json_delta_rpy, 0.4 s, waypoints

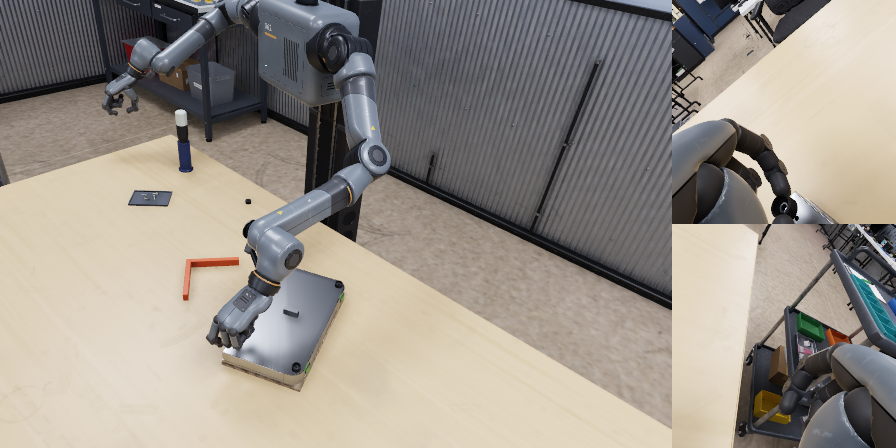R 449 -470 134, 0 0 -100, 97 -24 0, 15, tips 17 25 107, 26 68 109, 6 43 75, -13 41 67. L 600 549 56, 2 -1 -100, -99 -15 -1, 5, tips 17 -32 107, 25 -61 108, 6 -45 65, -13 -42 58. Base. Camera 923 1168 848, -55 -60 -57, -77 63 9

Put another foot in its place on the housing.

{"right": {"thumb": {"thumb_x": -0.1, "thumb_y": -0.2, "thumb_z": 0.0}, "index": {"index_x": -0.3, "index_y": 0.1, "index_z": 0.0}, "middle": {"middle_x": 0.0, "middle_y": 0.0, "middle_z": 0.1}, "ring": {"ring_x": -0.1, "ring_y": 0.1, "ring_z": -0.2}}, "left": {"position": {"x": 1.0, "y": 1.7, "z": -13.1}, "rotation": {"roll": 0.0, "pitch": -0.1, "yaw": 0.0}, "grip": 0.00, "thumb": {"thumb_x": 0.9, "thumb_y": -3.0, "thumb_z": -1.0}, "index": {"index_x": 0.0, "index_y": 2.8, "index_z": -1.1}, "middle": {"middle_x": 0.0, "middle_y": -0.1, "middle_z": 0.0}, "ring": {"ring_x": 0.2, "ring_y": 0.2, "ring_z": 0.6}}}
